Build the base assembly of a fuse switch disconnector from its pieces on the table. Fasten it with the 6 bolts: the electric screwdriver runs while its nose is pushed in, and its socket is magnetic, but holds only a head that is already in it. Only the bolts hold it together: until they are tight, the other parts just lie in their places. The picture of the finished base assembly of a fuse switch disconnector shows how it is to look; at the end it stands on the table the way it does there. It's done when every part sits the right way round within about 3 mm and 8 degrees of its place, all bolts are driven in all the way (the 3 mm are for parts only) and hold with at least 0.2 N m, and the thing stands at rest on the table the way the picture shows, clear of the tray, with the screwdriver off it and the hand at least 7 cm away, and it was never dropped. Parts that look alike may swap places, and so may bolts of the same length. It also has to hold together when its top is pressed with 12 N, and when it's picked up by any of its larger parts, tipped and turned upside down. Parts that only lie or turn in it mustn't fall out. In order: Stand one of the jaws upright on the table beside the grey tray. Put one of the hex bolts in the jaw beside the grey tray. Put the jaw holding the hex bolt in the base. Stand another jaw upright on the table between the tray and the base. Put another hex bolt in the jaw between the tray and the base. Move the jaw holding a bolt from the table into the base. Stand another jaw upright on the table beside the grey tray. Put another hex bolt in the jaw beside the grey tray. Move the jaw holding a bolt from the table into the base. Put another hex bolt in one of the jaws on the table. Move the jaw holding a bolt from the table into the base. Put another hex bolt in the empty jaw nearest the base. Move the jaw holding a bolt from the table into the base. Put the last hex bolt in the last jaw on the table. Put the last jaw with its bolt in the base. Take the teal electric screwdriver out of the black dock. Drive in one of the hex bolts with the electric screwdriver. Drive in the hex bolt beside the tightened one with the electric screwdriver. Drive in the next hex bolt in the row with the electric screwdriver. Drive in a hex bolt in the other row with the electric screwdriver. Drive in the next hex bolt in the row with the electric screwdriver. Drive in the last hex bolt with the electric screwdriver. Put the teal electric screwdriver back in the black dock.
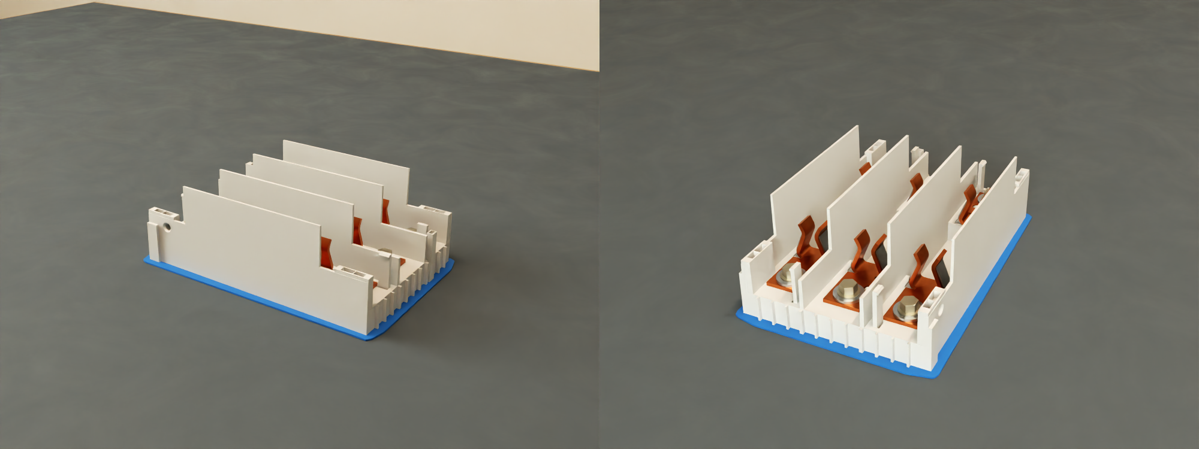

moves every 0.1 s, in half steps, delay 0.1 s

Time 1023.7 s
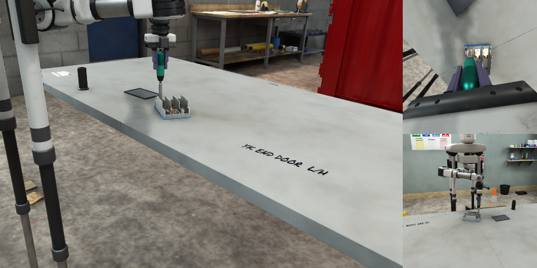C523 R463576589500600499588500548030e477511501

hold
hold
hold
hold
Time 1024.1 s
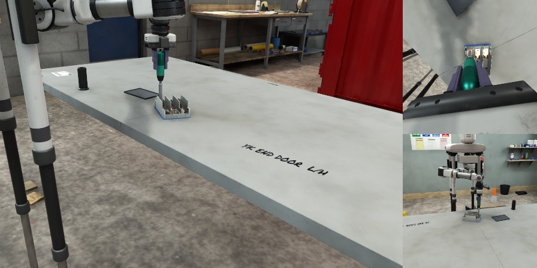C523 R463576589500600499588500548030e477511501

hold
hold
hold
hold
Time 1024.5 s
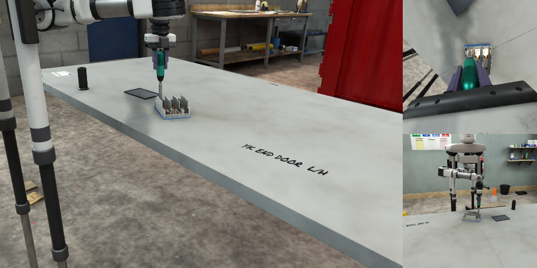C523 R463576589500600499588500548030e477511501

hold
hold
hold
hold
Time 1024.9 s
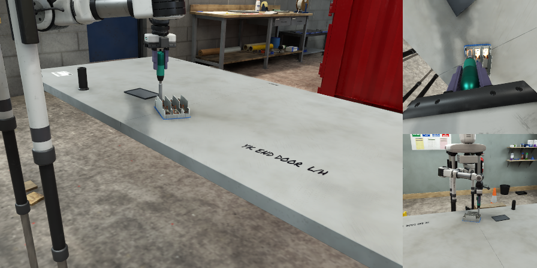C523 R463576589500600499588500548030e477511501

hold
hold
hold
hold
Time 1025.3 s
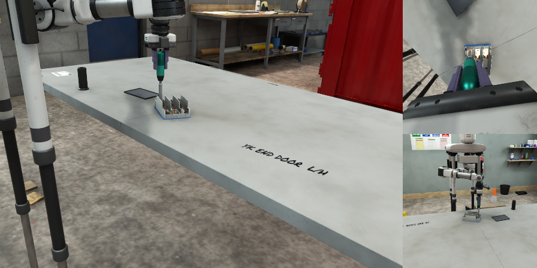C523 R463576589500600499588500548030e477511501

hold
hold
hold
hold
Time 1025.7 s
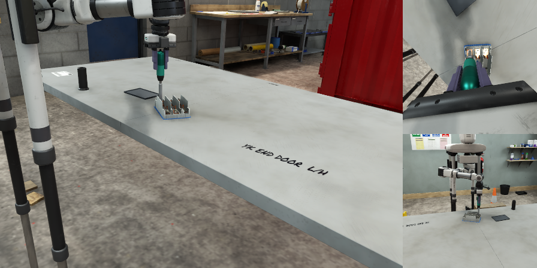C523 R463576589500600499588500548030e477511501

hold
hold
hold
hold
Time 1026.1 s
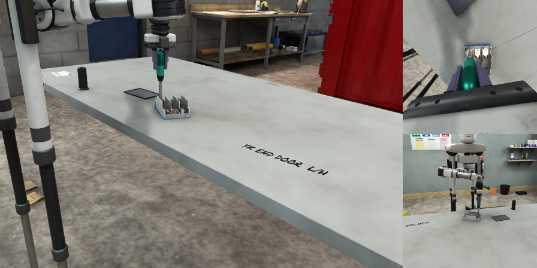C523 R463576589500600499588500548030e477511501

hold
hold
hold
hold
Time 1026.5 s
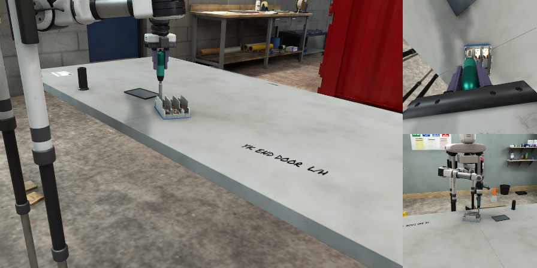C523 R463576589500600499588500548030e477511501

hold
hold
hold
hold
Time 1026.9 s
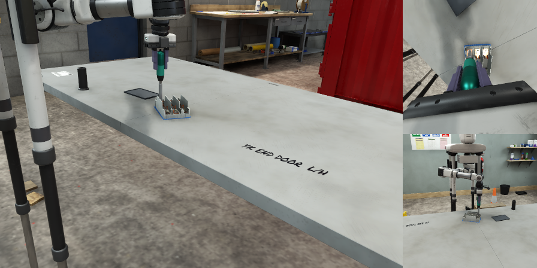C523 R463576589500600499588500548030e477511501

hold
hold
hold
hold
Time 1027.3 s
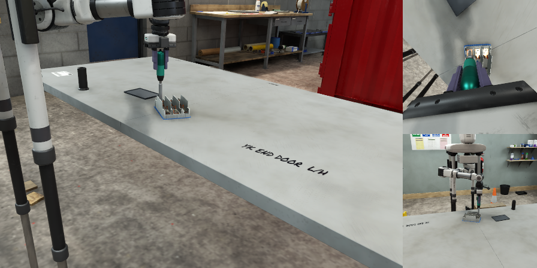C523 R463576589500600499588500548030e477511501

hold
hold
hold
hold
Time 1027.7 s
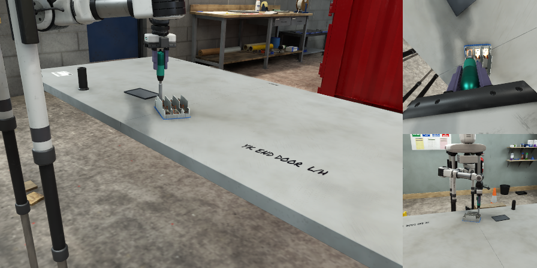C523 R463576589500600499588500548030e477511501

hold
hold
hold
hold
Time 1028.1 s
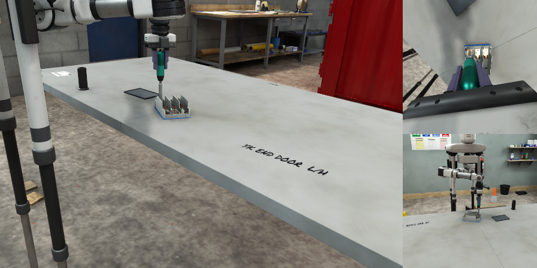C523 R463576589500600499588500548030e477511501

R500502498
R500502496
R498502494
R498502494
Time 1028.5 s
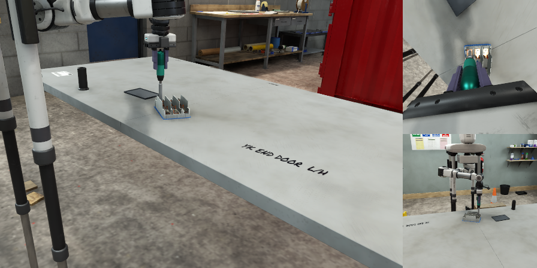C523 R462576589500600500588500548030e476511500

R498502494
R498504494
hold
hold
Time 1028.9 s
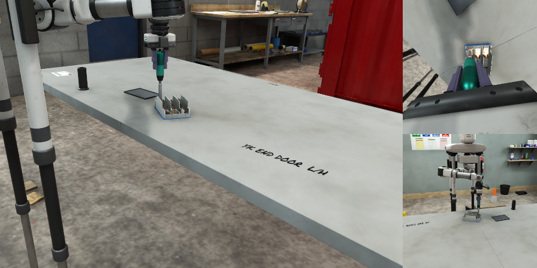C523 R462576588501600500588499548030e476511499

hold
hold
hold
hold
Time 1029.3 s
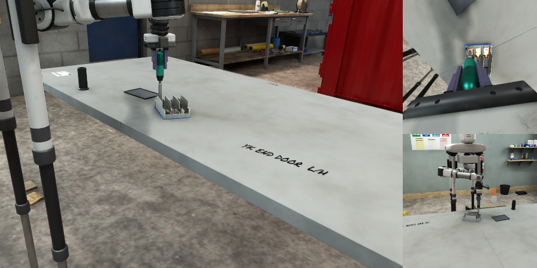C523 R462576588501600500588500548030e476511499

hold
hold
hold
hold
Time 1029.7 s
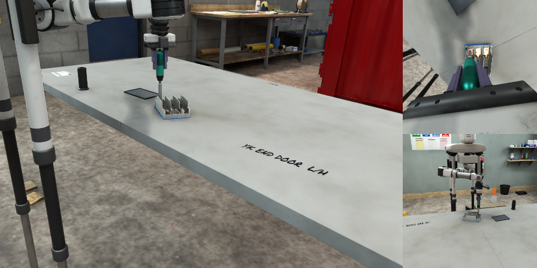C523 R462576588501600500588500548030e476511499

hold
hold
hold
hold
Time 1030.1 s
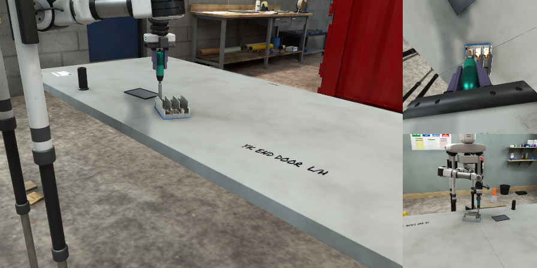C523 R462576588501600500588500548030e476511499

hold
hold
hold
hold
hold
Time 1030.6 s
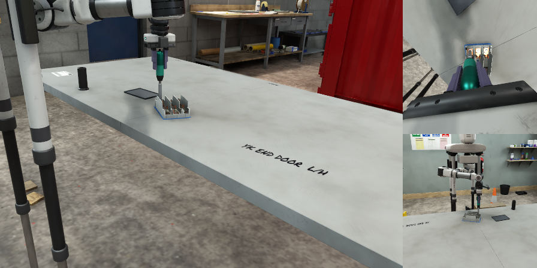C523 R462576588501600500588500548030e476511499

hold
hold
hold
hold
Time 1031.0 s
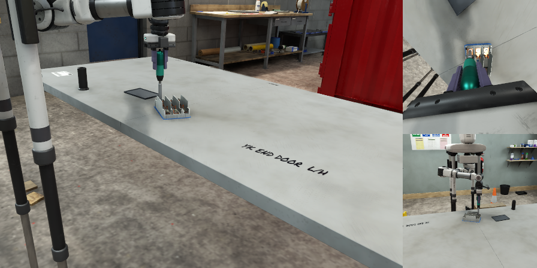C523 R462576588501600500588500548030e476511499

hold
hold
hold
hold
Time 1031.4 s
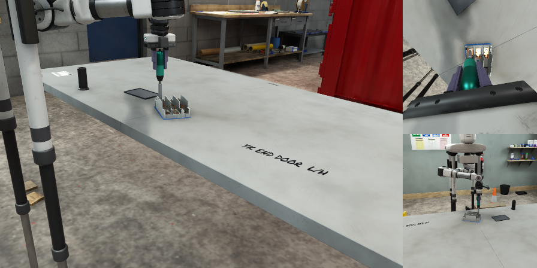C523 R462576588501600500588500548030e476511499

hold
hold
hold
hold
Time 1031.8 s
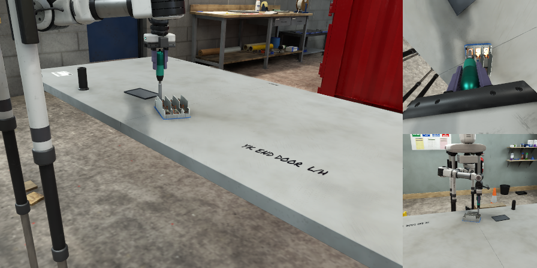C523 R462576588501600500588500548030e476511499

hold
hold
hold
hold
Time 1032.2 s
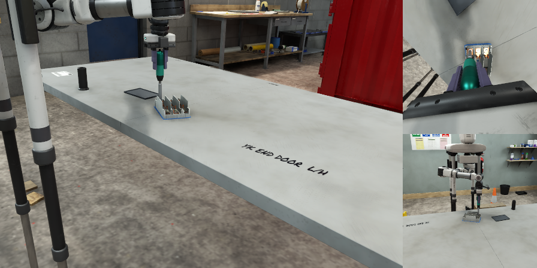C523 R462576588501600500588500548030e476511499

hold
hold
hold
hold
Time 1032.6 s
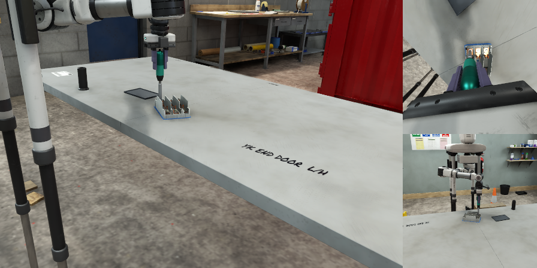C523 R462576588501600500588500548030e476511499

hold
hold
hold
hold
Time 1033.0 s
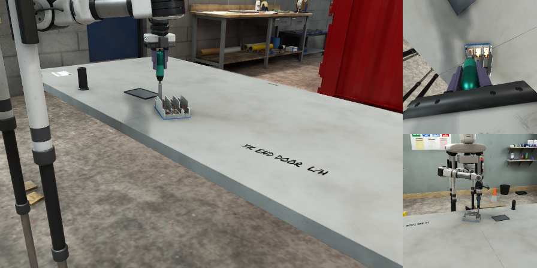C523 R462576588501600500588500548030e476511499

hold
hold
hold
hold
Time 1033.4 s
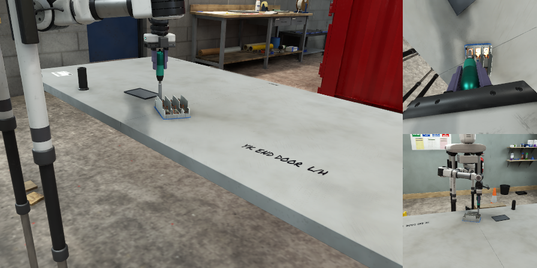C523 R462576588501600500588500548030e476511499

hold
hold
hold
hold
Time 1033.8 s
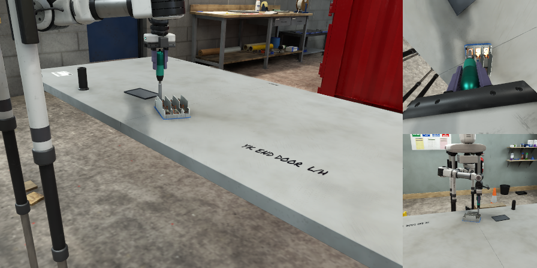C523 R462576588501600500588500548030e476511499

hold
hold
hold
hold
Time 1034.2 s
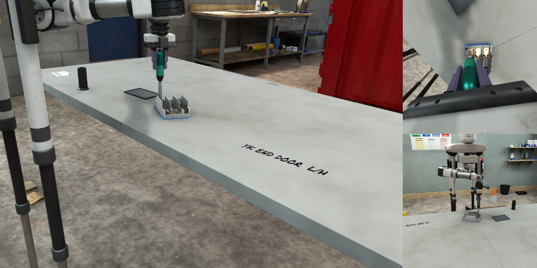C523 R462576588501600500588500548030e476511499

hold
R500500498
R502496498
R502484496
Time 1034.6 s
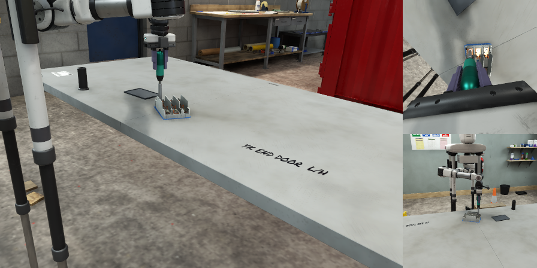C523 R462576588500600499588500548030e476511500

R504468496
R504462496
R504466494
R502478494
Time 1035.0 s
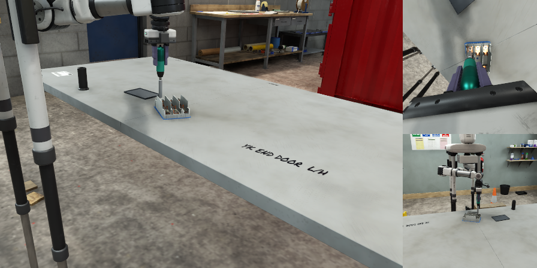C523 R463570587500600499588500548030e476508498

hold
R500496500
hold
hold
